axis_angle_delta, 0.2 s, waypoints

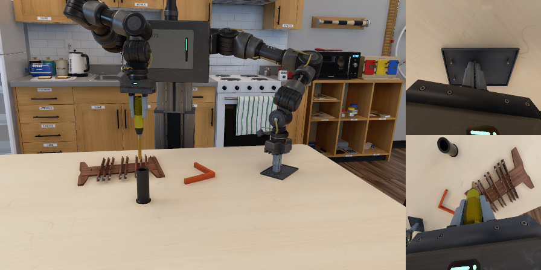R 540 -56 254, 1 0 -100, -17 -99 0, 29. L 403 458 15, 0 0 -100, -64 77 0, 2. Base. Camera 1677 187 503, -96 -2 -27, -3 100 2

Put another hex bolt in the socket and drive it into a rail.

right position: 0.0 0.0 0.1; gripper: 0.0
left position: 0.0 -0.2 1.1; rotation: -0.21 -0.67 -0.71 0.7; gripper: 0.0
base: 0.0 0.0 0.0
